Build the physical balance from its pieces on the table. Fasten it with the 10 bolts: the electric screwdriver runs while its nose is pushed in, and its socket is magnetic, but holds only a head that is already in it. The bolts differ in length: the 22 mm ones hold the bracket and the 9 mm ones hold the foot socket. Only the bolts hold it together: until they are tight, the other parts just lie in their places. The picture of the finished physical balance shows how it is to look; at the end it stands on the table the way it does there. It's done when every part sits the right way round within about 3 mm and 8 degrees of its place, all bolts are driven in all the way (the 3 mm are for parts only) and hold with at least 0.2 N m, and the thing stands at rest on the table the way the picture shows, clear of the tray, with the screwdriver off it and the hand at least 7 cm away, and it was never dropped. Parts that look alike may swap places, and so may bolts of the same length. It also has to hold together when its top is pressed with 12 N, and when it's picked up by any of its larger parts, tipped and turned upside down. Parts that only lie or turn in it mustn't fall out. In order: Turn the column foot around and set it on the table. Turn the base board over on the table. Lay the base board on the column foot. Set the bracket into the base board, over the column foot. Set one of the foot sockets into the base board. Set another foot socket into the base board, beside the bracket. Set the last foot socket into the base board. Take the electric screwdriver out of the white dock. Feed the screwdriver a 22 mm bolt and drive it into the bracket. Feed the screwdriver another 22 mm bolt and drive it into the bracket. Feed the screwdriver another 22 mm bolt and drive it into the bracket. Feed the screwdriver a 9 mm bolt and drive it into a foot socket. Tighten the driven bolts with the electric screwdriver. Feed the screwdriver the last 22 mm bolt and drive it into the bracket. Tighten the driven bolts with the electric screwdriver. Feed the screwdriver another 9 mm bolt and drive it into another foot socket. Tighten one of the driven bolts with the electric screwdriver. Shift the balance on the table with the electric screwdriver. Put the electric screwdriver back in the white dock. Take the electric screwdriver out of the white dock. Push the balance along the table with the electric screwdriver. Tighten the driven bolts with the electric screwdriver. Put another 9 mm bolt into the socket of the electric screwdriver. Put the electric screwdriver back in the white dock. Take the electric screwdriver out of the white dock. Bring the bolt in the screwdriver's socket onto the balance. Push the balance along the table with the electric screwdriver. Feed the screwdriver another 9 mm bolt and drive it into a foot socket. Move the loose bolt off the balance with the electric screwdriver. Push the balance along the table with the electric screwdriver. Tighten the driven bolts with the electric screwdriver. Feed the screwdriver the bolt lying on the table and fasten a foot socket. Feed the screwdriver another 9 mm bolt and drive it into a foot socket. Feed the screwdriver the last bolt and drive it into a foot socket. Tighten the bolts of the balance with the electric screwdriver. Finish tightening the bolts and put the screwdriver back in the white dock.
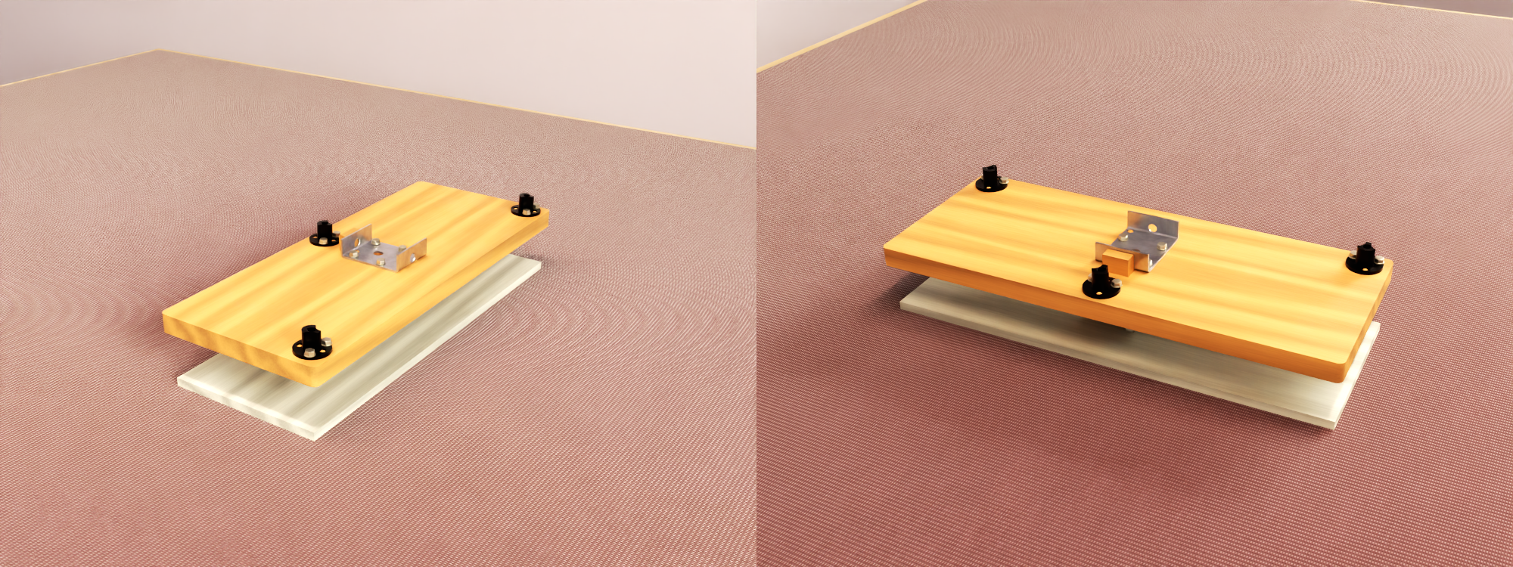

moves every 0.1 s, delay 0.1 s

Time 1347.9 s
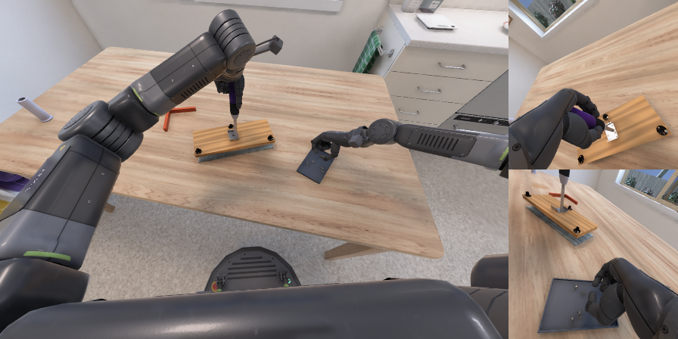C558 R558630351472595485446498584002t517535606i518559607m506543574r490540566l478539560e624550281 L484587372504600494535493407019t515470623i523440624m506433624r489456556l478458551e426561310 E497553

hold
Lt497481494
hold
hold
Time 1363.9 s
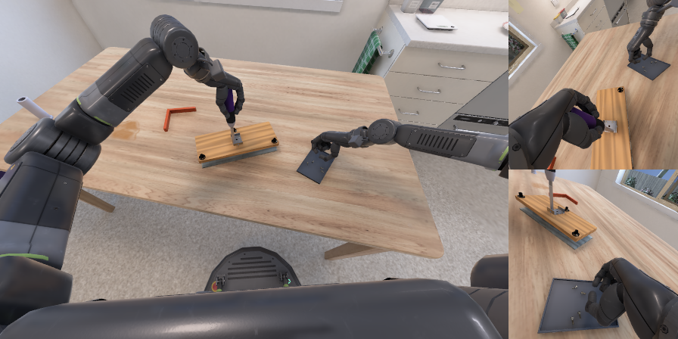C558 R558630351472595485446498584002t517535606i518559607m506543574r490540566l478539560e624550281 L481587360500600491430493429018t516470623i522441623m505433624r489456556l478458551e405564303 E497553

hold
Lt497481493
hold
hold
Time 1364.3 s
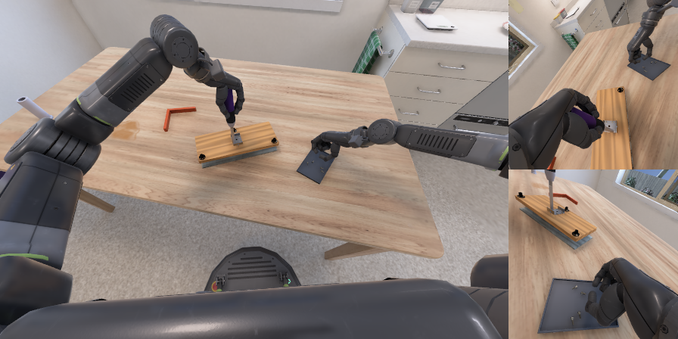C558 R558630351472595485446498584002t517535606i518559607m506543574r490540566l478539560e624550281 L481587360500600491430493429018t515470623i522441623m505433624r489456556l478458551e405564303 E497553

hold
hold
Lt497482494
hold
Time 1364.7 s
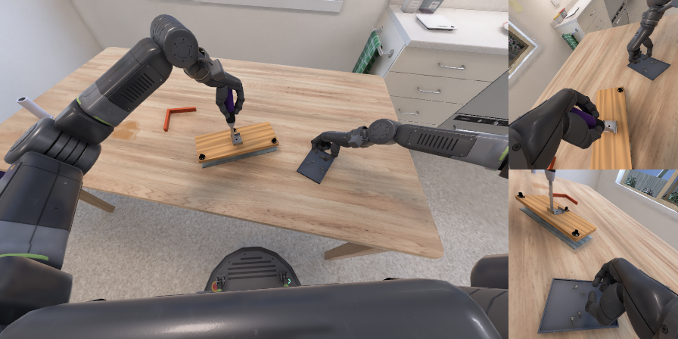C558 R558630351472595485446498584002t517535606i518559607m506543574r490540566l478539560e624550281 L481587360500600491430493429018t515470623i522441623m505433624r489456556l478458551e405564303 E497553

Lt498491498i500501500m500507498
Lt500500499i500499500m500500501
L498499500503500504500t500501500m500499500
L497501500506501509500t500501500i500498500m500498500
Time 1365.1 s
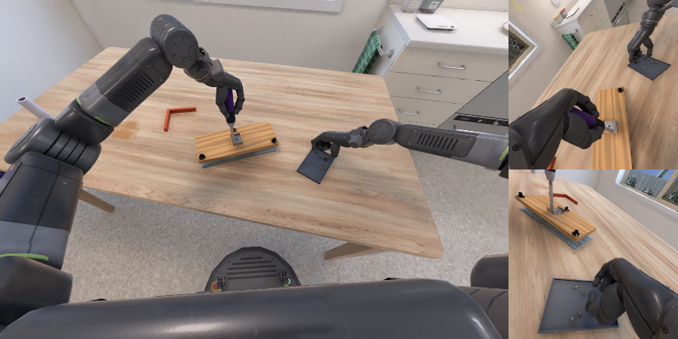C558 R558630351472595485446498584002t517535606i518559607m506543574r490540566l478539560e624550281 L480587361498600492430493429022t517472623i523439623m506432625r489457557l478458551e405564303 E497553

L498502500506501509500t499501500i500498500m500498499
L499501501t499501500
L499502501
L499503500m500501500
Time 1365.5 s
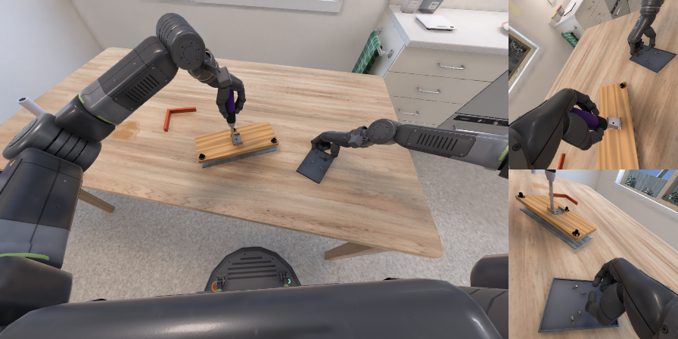C558 R558630351472595485446498584002t517535606i518559607m506543574r490540566l478539560e624550281 L480587362491600497430491429027t516475624i523436624m506430624r490457556l478458551e406562304 E497553

L499503500t499499499i499502499m500502500
L499503499m500502500
L499503499t499499499
Li499502499
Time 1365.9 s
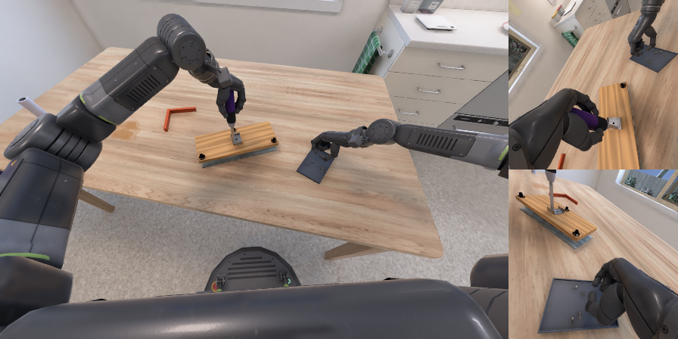C558 R558630351472595485446498584002t517535606i518559607m506543574r490540566l478539560e624550281 L480587362491600497430491429026t516475623i523436623m505432624r490457556l478458551e407562304 E497553

Lt499498500i499503499
hold
Lt499501501i500495502m501498501r500503510l500503509
Lt500497500i501496502m501500501r500503508l501502508
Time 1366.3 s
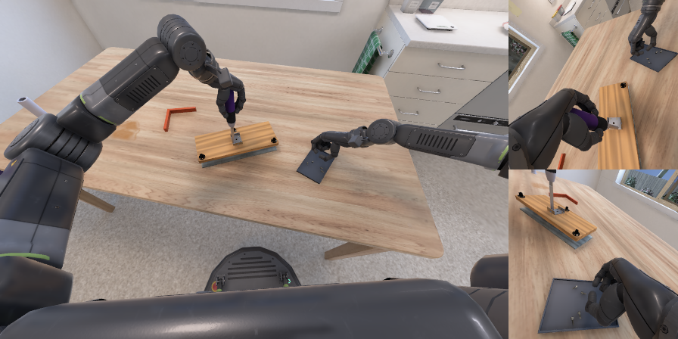C558 R558630351472595485446498584002t517535606i518559607m506543574r490540566l478539560e624550281 L480587362490600498431492429027t516475623i522435624m506431624r490458558l479460553e406562304 E497553

Lt500497500r500501504l500500503
Lt500502501i501497501m500499501r500500503l500500502
L499501498m500498501l500500502
L499499499500500500500t499503501
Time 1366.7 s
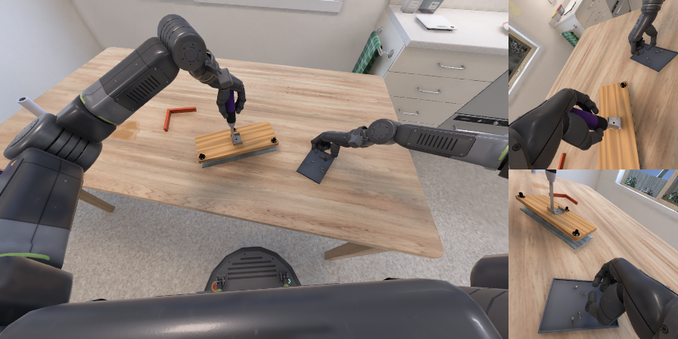C558 R558630351472595485446498584002t517535606i518559607m506543574r490540566l478539560e624550281 L480587362490599498431491429030t515476624i524430625m506430625r490460564l478461558e407562304 E497553

Lm500499500r501500502
hold
hold
hold
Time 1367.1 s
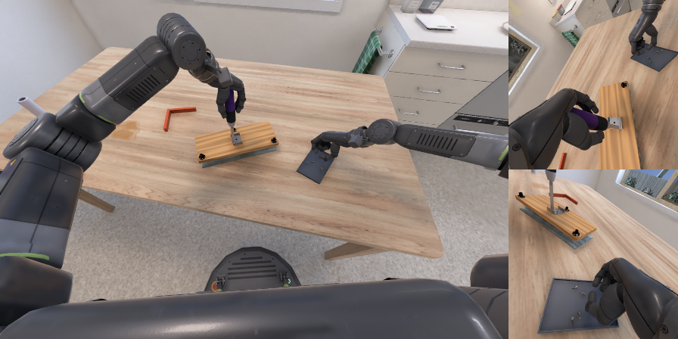C558 R558630351472595485446498584002t517535606i518559607m506543574r490540566l478539560e624550281 L480587362490599498431491428034t515479625i524429626m506429625r490460567l479461559e407562304 E497553

Lt500498500i500502500m500501500
Li500506500m500505500r500500499
Lm500505500
Li500506500m500505500
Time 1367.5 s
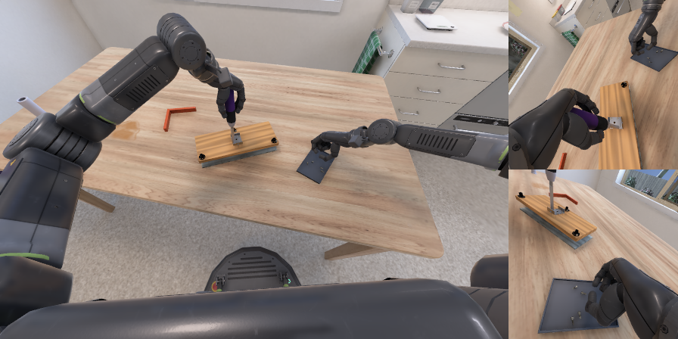C558 R558630351472595485446498584002t517535606i518559607m506543574r490540566l478539560e624550281 L480587362490599498431491428030t515478625i524433626m506432626r491460566l479461559e407562304 E497553

Lt500496499i500502499m500502499
Lt501486497i499506498m500506498r500500498l500500499
Lt502478494i498510497m499510496r500500497l500500497
Lt502476493i498513496m499513495l501500497
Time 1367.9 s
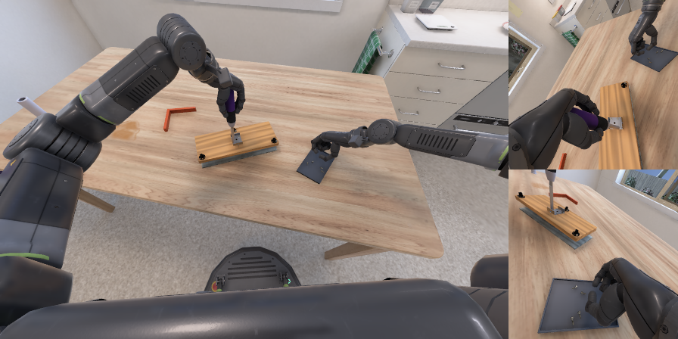C558 R558630351472595485446498584002t517535606i518559607m506543574r490540566l478539560e624550281 L480587362490599498431492429024t515473624i524435625m506433625r490460565l479461559e406562304 E497553

Lr500500497
Lr500500497l501499498
Lm500512495l500500498
Lr500500497l500500498
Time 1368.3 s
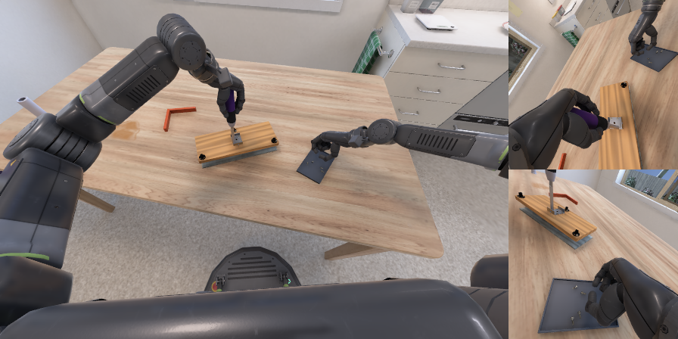C558 R558630351472595485446498584002t517535606i518559607m506543574r490540566l478539560e624550281 L480587362490599498431492429022t516472624i524436625m506434625r490460562l479460555e406562304 E497553

Ll500500498
Lt501478492r500500497l500499498
Ll500499498
L499500499r500499497l500499498
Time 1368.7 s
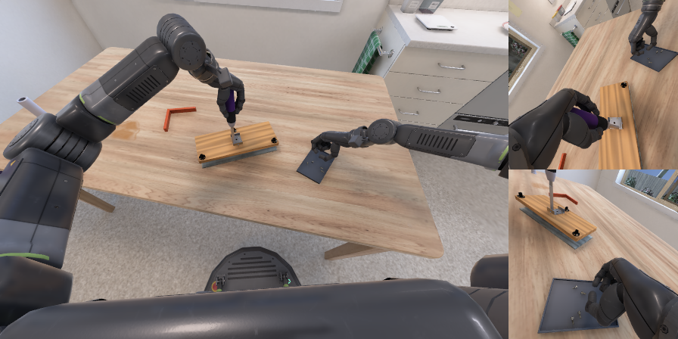C558 R558630351472595485446498584002t517535606i518559607m506543574r490540566l478539560e624550281 L480587362490599498431492429022t516472624i524436625m506434625r490460560l479460553e406562304 E497553

L499500500t501478493
L499500501l500499499
L499499503r499499498
L499499504
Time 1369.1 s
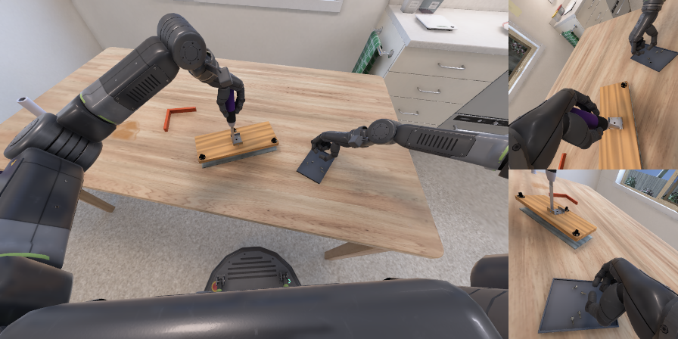C558 R558630351472595485446498584002t517535606i518559607m506543574r490540566l478539560e624550281 L480587362490599498431491429022t516473624i524436625m506434625r490459558l479458551e407562304 E497553

L499499504
L498499505r500499499
L498499505t500477492
L498499506r500499499
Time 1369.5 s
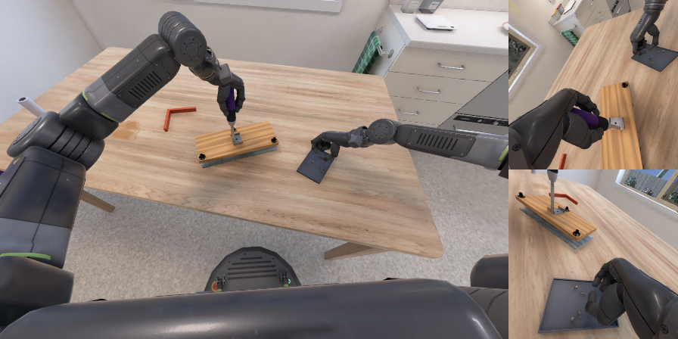C558 R558630351472595485446498584002t517535606i518559607m506543574r490540566l478539560e624550281 L480587364490599497430491429022t516473624i524437625m506435625r490458557l478458551e408562305 E497553

L498499506t499477492r500499499
L498499506t499476492m500510496
L498498507
L498498507m500509496
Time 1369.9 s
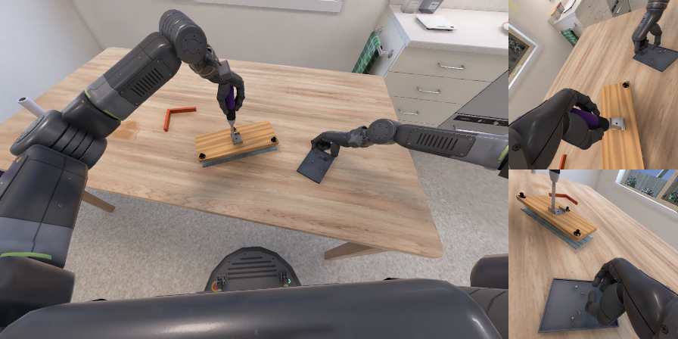C558 R558630351472595485446498584002t517535606i518559607m506543574r490540566l478539560e624550281 L480587367490599495430490429022t516474624i524437625m506436625r490458556l478458551e409561305 E497553

L498498508
L498498508t498475492
L498498508
L497498508m499508497
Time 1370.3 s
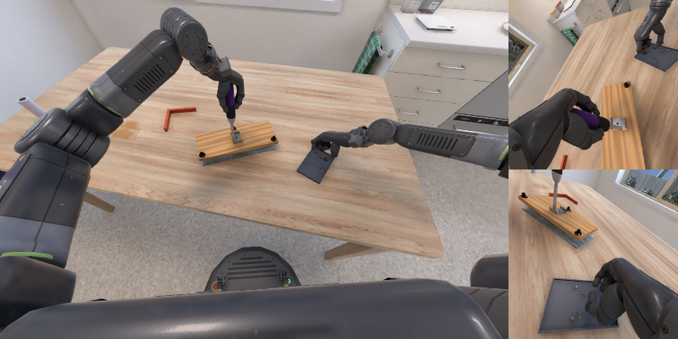C558 R558630351472595485446498584002t517535606i518559607m506543574r490540566l478539560e624550281 L479587369490599495431489429023t517475624i524437625m507436624r490457556l478458551e411561306 E497553

L497498507
L497499508i498510497
L498499508m500507497
L498498508
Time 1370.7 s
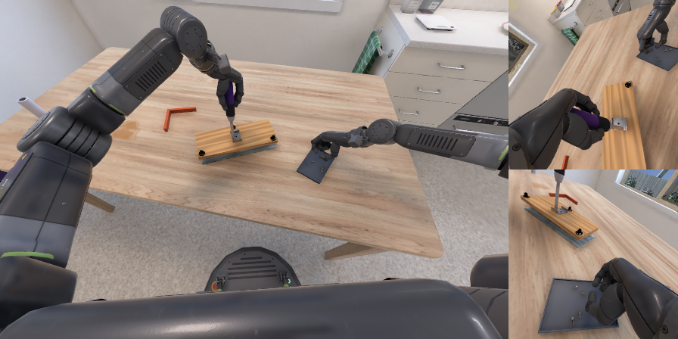C558 R558630351472595485446498584002t517535606i518559607m506543574r490540566l478539560e624550281 L479587371490599495431489429022t517475624i524438625m506437624r489457557l478458551e412561307 E497553

L498498508m500506497
L498499508t497474491
L498499508t497474492
L498499507
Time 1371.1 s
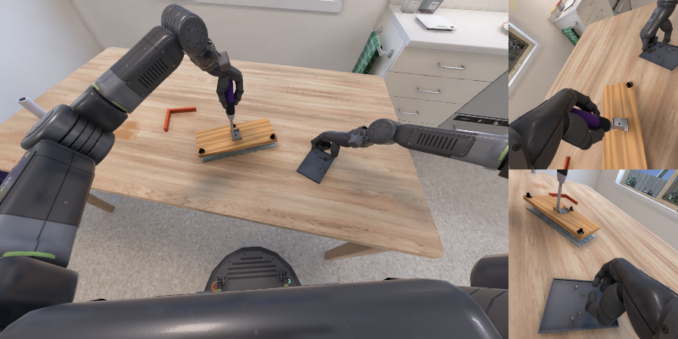C558 R558630351472595485446498584002t517535606i518559607m506543574r490540566l478539560e624550281 L478587374490599494431489429023t517476624i524438625m507438624r489457557l478458551e413560307 E497553

L498498507t496474492
L498498506m500505498
L499498505
L499498503
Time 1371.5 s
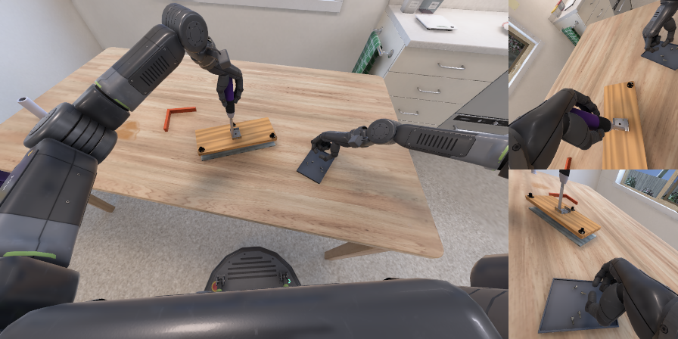C558 R558630351472595485446498584002t517535606i518559607m506543574r490540566l478539560e624550281 L478587376490599494431489429023t516476624i524438625m507438624r489457557l478458551e415560308 E497553

Li498509497
Lm499504499
hold
Lt497473491
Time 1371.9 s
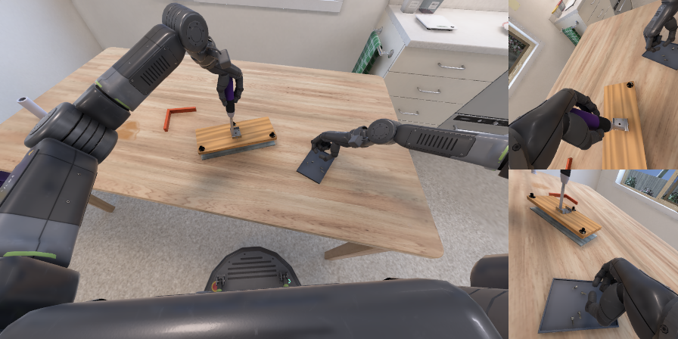C558 R558630351472595485446498584002t517535606i518559607m506543574r490540566l478539560e624550281 L478587376490599495431489429023t516476624i524438625m506438624r489457557l478458551e415560308 E497553

L498499501
Lm500505498
Lt497473491
hold
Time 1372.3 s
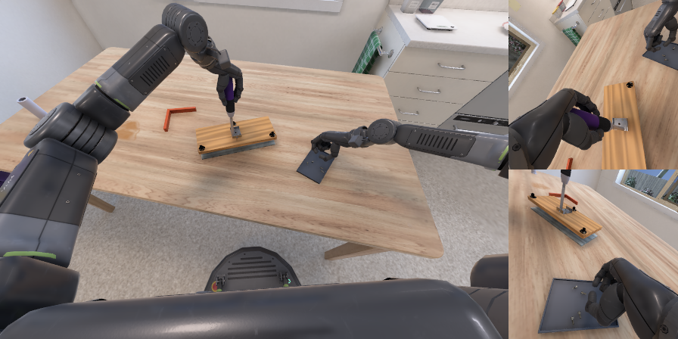C558 R558630351472595485446498584002t517535606i518559607m506543574r490540566l478539560e624550281 L478587376490599496431490429023t515476624i524438625m506438624r489457557l478458551e415560308 E497553

hold
L499499500
hold
hold
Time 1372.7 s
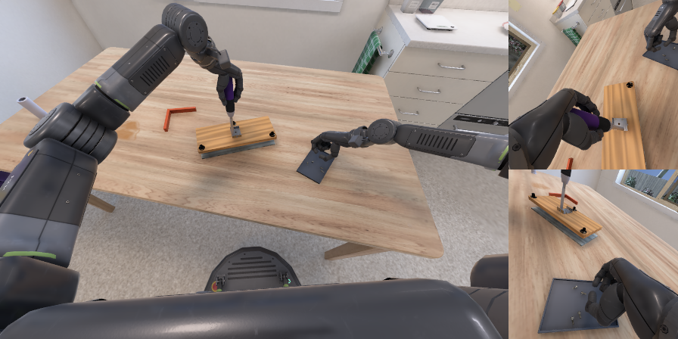C558 R558630351472595485446498584002t517535606i518559607m506543574r490540566l478539560e624550281 L478587377490599496431490429023t515476624i524438625m506438624r489457557l478458551e415560308 E497553

Lm500504498
hold
hold
hold
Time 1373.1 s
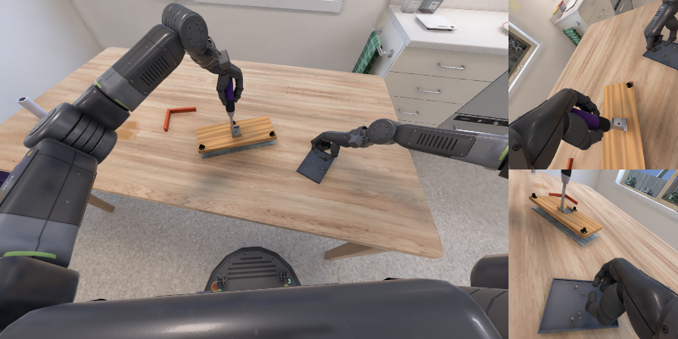C558 R558630351472595485446498584002t517535606i518559607m506543574r490540566l478539560e624550281 L478587377490599496431490429023t514475624i524438625m506437624r489457557l478458551e415560308 E497553

hold
hold
Lt499473491
hold
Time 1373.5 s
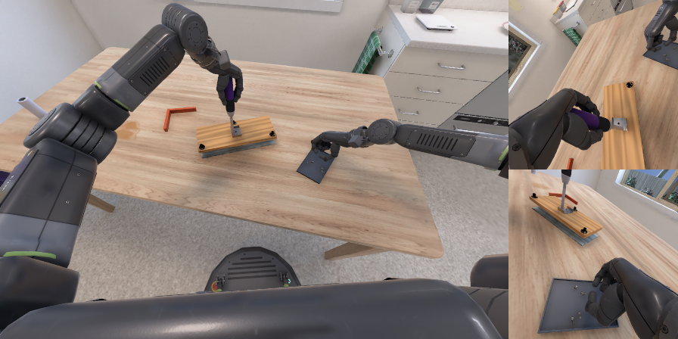C558 R558630351472595485446498584002t517535606i518559607m506543574r490540566l478539560e624550281 L478587377490599496431490429023t514475624i524438625m506437624r489457557l478458551e414560308 E497553

Li498510496
hold
hold
Lm500505499
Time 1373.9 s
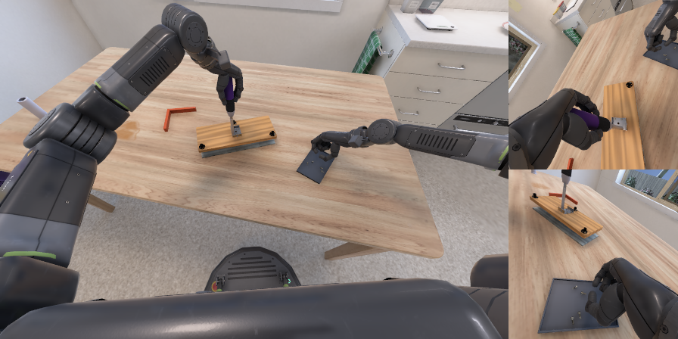C558 R558630351472595485446498584002t517535606i518559607m506543574r490540566l478539560e624550281 L478587377490599497431491429023t514475624i523437625m506437624r489457556l478458551e414560308 E497553

hold
hold
Lt500474491
hold
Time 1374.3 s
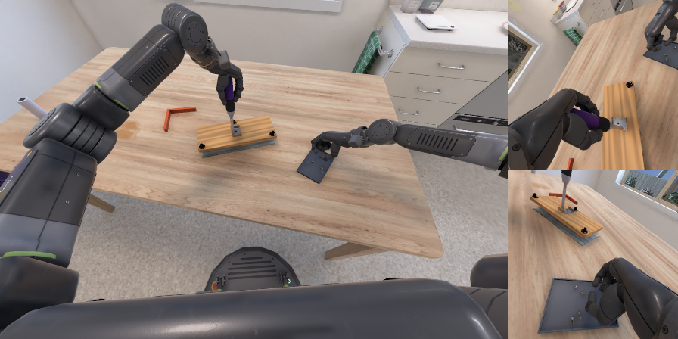C558 R558630351472595485446498584002t517535606i518559607m506543574r490540566l478539560e624550281 L478587377490599497431491429023t514475624i523437625m506437624r489457556l478458551e414560308 E497553

hold
hold
Lt501474492
hold
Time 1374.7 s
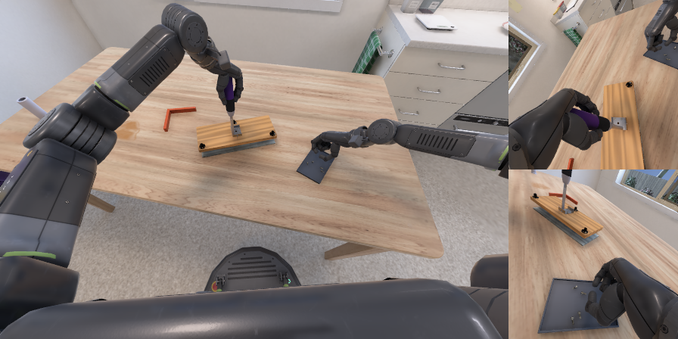C558 R558630351472595485446498584002t517535606i518559607m506543574r490540566l478539560e624550281 L478587377490599497431491429023t514475624i523437625m506437625r489457556l478458551e414560307 E497553

hold
hold
hold
hold
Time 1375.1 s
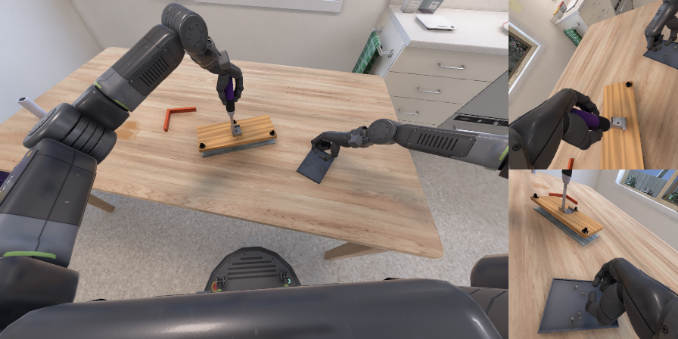C558 R558630351472595485446498584002t517535606i518559607m506543574r490540566l478539560e624550281 L478587377490599497431491429023t514475624i523437625m506436625r490457556l478458551e414560307 E497553

hold
hold
hold
L499499499
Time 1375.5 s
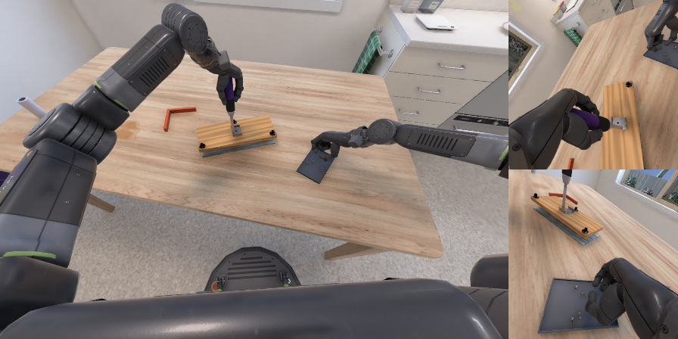C558 R558630351472595485446498584002t517535606i518559607m506543574r490540566l478539560e624550281 L478587377490599497431491429023t514475624i523437625m506436625r490457556l478458551e414560307 E497553

L499498499t502474492
hold
Lt502474491
hold
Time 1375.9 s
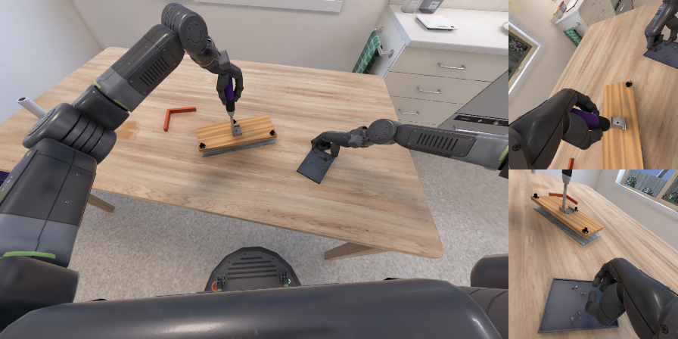C558 R558630351472595485446498584002t517535606i518559607m506543574r490540566l478539560e624550281 L478587377490599497431491429023t514474624i523437625m506436625r490457556l478458551e414560307 E497553

hold
hold
hold
Lt503475491m499507497
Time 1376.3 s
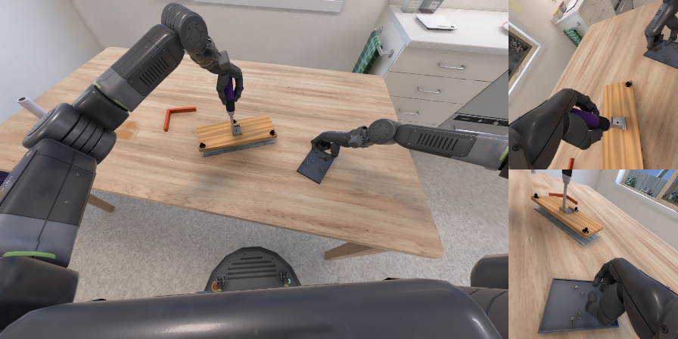C558 R558630351472595485446498584002t517535606i518559607m506543574r490540566l478539560e624550281 L478587377490599497431491429023t514474624i523437625m507436625r490457556l478458551e414560307 E497553

hold
Li498512496
hold
Lt503475492m500506498
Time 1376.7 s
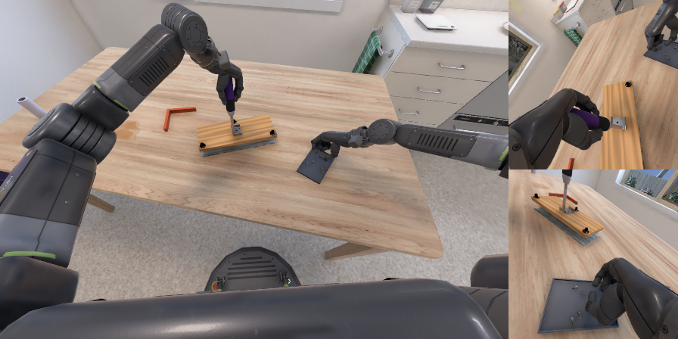C558 R558630351472595485446498584002t517535606i518559607m506543574r490540566l478539560e624550281 L478587377490599497431491429023t514474624i523437625m506436625r490457556l478458551e414560307 E497553

B501501499
B502502498
B503503497
B503504496
